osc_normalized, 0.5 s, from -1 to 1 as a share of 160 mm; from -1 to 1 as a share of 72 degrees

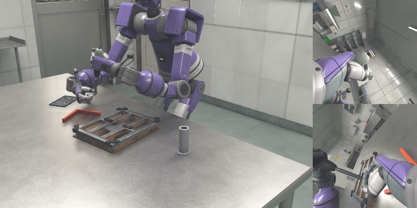R 522 30 109, -40 91 2, 90 40 -20, 0, tips 17 39 106, 19 51 108, 6 43 71, -10 41 62. L 499 17 310, -35 -89 30, -94 33 -11, 0, tips 35 -64 103, 20 -38 67, 5 -37 67, -9 -34 62. Base. Camera 1412 1287 636, -67 -65 -35, -69 72 -1

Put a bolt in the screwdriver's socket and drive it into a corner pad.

[0.004, -0.001, 0.009, 0.000, -0.032, -0.117, 0.99, 0.000, 0.000, 0.000, 0.000, 0.000, 0.000, 0.000, 0.000, 0.000, 0.000, 0.000, 0.000, 0.000, 0.000, 0.000, 0.000, 0.000, 0.000, 1.00, 0.000, 0.000, 0.000, 0.000, 0.000, 0.000, 0.000, 0.000, 0.000, 0.000, 0.000, 0.000, 0.000, 0.000, 0.000]
